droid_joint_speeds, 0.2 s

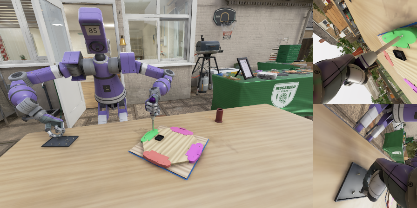R joints 87 75 -79 110 111 -48 -139, 451 -232 24, 63 29 -72, -68 66 -33, 0, tips 17 40 107, 19 51 108, 7 44 67, -10 42 59. L joints 30 73 -21 122 -35 -24 12, 562 322 164, 91 40 -8, -40 91 4, 0, tips 36 -63 102, 20 -36 70, 6 -35 70, -9 -32 64. Torso joints 356. Base. Camera 1214 188 464, -92 17 -36, 19 98 -3

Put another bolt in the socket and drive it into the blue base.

[0.00, 0.00, 0.00, 0.00, 0.00, 0.00, 0.00, 1.00, 0.000, 0.000, 0.000, 0.000, 0.000, 0.000, 0.000, 0.000, 0.000, 0.000, 0.000, 0.000, 0.01, 0.01, 0.00, 0.00, 0.01, 0.00, 0.00, 1.00, 0.000, 0.000, 0.000, 0.000, 0.000, 0.000, 0.000, 0.000, 0.000, 0.000, 0.000, 0.000, 0.000, 0.000, 0.000, 0.00]
